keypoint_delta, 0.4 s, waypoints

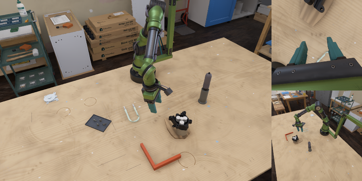R 68 669 670, 19 98 7, -43 15 -89, 55. Camera 783, -3 65 76, 100 4 0

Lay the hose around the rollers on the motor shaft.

R457511528507505487451502502
